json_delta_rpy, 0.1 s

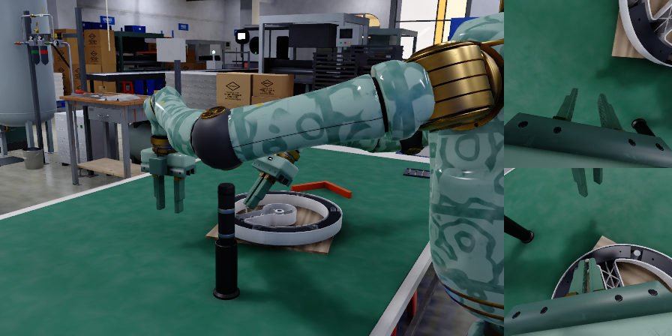R 530 177 88, 16 61 -78, 97 -25 1, 6. L 612 341 97, -1 1 -100, -93 -36 1, 38. Base. Camera -174 829 417, 71 -66 -25, -68 -73 1

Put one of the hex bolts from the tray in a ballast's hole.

{"right": {"position": {"x": -0.5, "y": 1.9, "z": -4.6}, "rotation": {"roll": 0.0, "pitch": 0.0, "yaw": -0.2}, "grip": 0.00}}
